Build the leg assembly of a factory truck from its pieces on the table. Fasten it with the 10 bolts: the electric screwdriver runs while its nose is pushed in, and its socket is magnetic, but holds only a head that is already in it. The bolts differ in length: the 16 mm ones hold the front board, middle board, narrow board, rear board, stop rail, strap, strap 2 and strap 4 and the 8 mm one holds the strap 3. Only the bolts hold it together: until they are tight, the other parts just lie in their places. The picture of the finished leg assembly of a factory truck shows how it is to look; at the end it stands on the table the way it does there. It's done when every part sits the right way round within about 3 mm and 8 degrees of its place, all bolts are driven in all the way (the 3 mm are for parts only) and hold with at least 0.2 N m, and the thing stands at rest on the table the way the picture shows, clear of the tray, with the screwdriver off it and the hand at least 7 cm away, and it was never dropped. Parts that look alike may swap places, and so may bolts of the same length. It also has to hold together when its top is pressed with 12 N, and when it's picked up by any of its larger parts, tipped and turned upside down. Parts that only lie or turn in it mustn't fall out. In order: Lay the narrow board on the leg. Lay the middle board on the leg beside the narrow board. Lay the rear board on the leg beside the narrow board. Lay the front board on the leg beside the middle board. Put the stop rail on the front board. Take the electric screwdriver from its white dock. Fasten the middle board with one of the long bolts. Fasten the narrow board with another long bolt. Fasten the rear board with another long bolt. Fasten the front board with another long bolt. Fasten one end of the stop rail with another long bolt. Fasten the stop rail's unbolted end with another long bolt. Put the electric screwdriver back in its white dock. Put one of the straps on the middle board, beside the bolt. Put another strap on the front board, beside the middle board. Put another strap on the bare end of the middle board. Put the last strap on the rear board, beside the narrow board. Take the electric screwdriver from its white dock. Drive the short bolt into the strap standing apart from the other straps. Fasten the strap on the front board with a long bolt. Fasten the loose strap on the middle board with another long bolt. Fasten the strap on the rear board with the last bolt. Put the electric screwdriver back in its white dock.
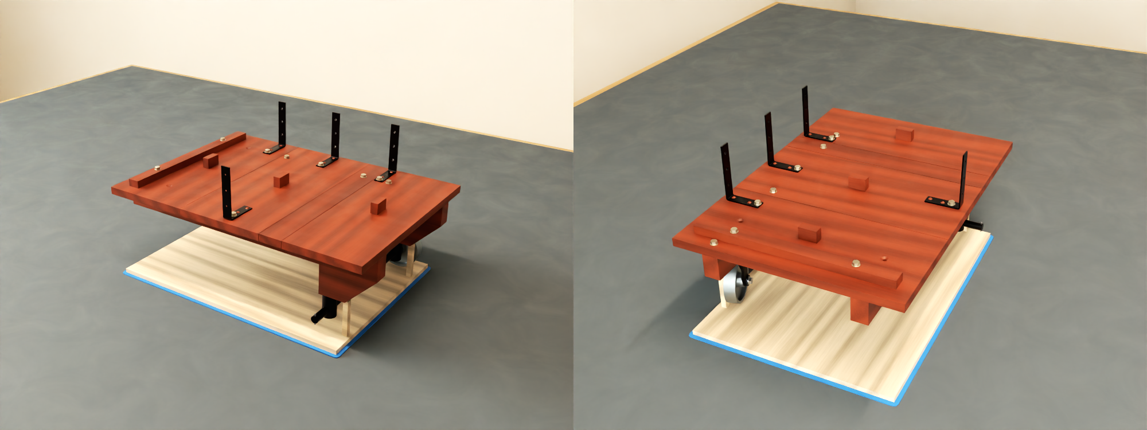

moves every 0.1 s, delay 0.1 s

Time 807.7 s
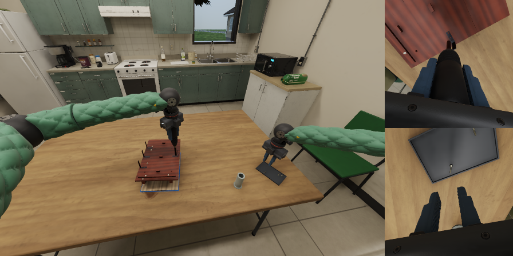C537 R606660375494600494538497408026e680556284 L471613383499600500566501575036e356564331

R505518499504517495500
R502516499503509497500
R500511499501504499500
hold
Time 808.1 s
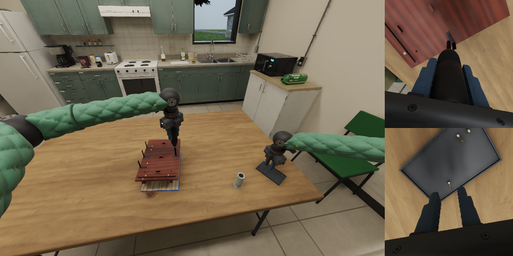C537 R608668375500600500518500402026e680557285 L471613383499600499566501575036e356564331

hold
hold
hold
hold
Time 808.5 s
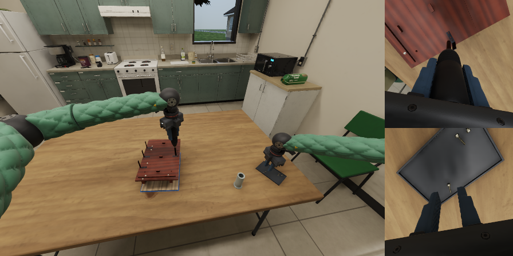C537 R608669375500600499518499402026e680557285 L471613383499600500566501575036e356564331

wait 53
R500499498500500500486
R500504498 L500498503
R499510499 L501499507
R499516499 L501500506
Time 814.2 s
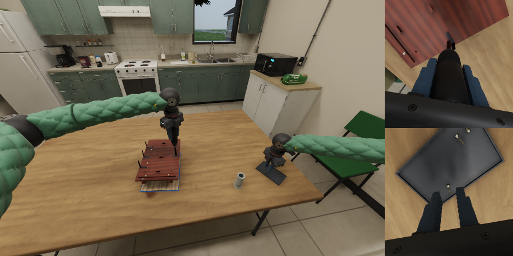C537 R609671375500600499518499402012e679558287 L471614385499600499566501575036e357565331

R498519499501501499500 L500501501
R498515498 L500501498
R498509498500500500500 L499501498
R500503498 L499501498
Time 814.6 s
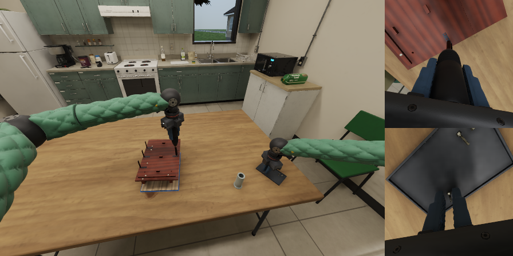C537 R608678374500600500517500401012e678559289 L472615385499600499566501575036e357565331

R500500499 L499502498
L500502499
L499501499
L499500500
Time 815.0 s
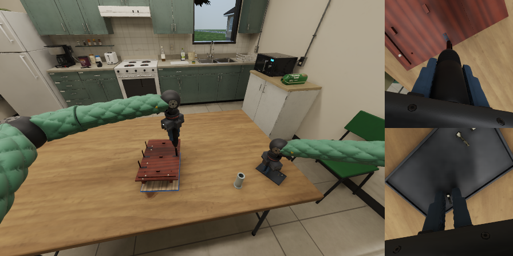C537 R608679375500600499517499401012e678559290 L472617386499600499566501575036e357566331

hold
L499500499
L498500498
L499500498
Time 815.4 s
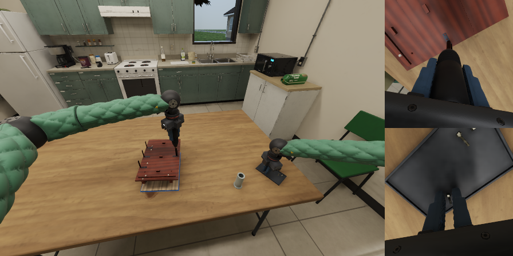C537 R608679375500600499517499401012e678559290 L472617386500600499566501575036e357566331

L500500498
L500499499
L500499500
L499500500
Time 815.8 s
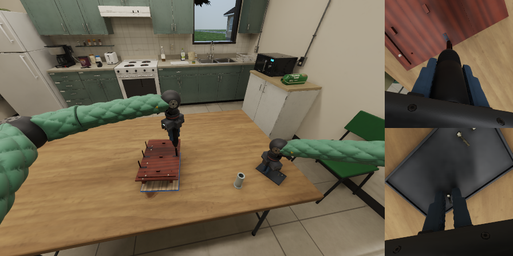C537 R608679375500600499517499401012e678559290 L472617386499600499566501575036e357566332

L498500499
L498500498
hold
hold
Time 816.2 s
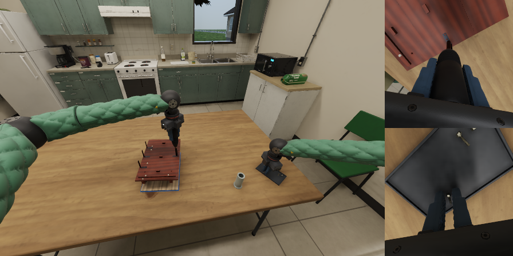C537 R608679375500600500517499401012e678559290 L472617386500600500566501575036e357566331

hold
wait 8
L499503499
L500506499
hold
